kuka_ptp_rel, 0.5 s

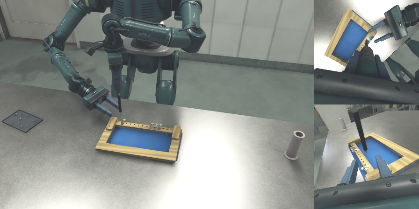R joints 33 36 -62 92 -63 22 -76, 477 1 81, 34 90 -27, 94 -35 1, 44. L joints 81 14 -69 83 78 -107 -1, 493 36 247, 0 0 -100, -91 -41 0, 36. Torso joints 397. Base. Camera 1361 393 832, -77 -18 -61, -23 97 0

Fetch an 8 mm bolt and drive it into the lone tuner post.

R: PTP_REL {A1 -1.03, A2 0.75, A3 1.00, A4 0.33, A5 0.80, A6 0.70, A7 -1.25}
L: PTP_REL {A1 -2.42, A2 0.99, A3 -5.01, A4 0.35, A5 -1.20, A6 5.97, A7 -0.04}
L: GRIP(0.7)
SET_torso({t1 1.7})
